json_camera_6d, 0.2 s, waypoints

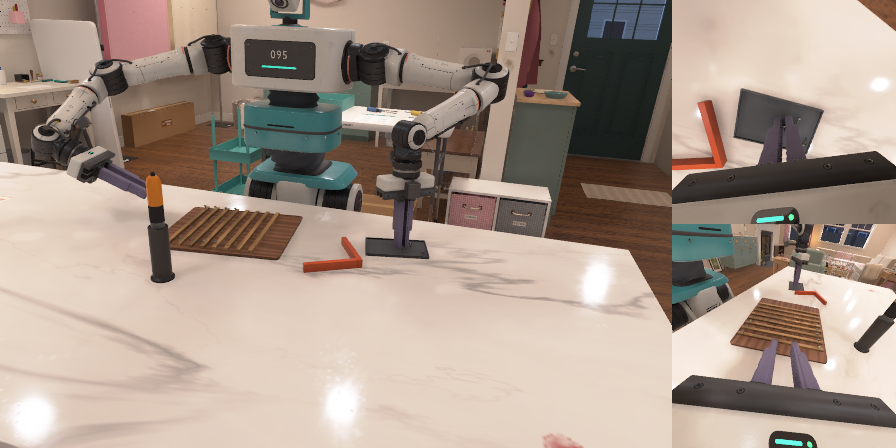R -474 -83 1249, 88 46 13, -6 36 -93, 25. L 157 44 1212, -2 94 34, 94 -10 34, 6. Base. Camera 495, 4 -93 -37
{"right": {"position": [-0.474, -0.083, 1.249], "rotation": [0.472, -0.811, -0.347, -0.058, 0.365, -0.929], "gripper": 0.025}, "left": {"position": [0.157, 0.044, 1.212], "rotation": [-0.352, -0.326, 0.877, 0.936, -0.099, 0.338], "gripper": 0.006}, "base": [0.000, 0.000, 0.000]}

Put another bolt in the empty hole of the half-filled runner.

{"right": {"position": [-0.474, -0.083, 1.249], "rotation": [0.472, -0.811, -0.347, -0.058, 0.365, -0.929], "gripper": 0.025}, "left": {"position": [0.152, 0.023, 1.206], "rotation": [-0.359, -0.342, 0.868, 0.932, -0.094, 0.349], "gripper": 0.000}, "base": [0.000, 0.000, 0.000]}
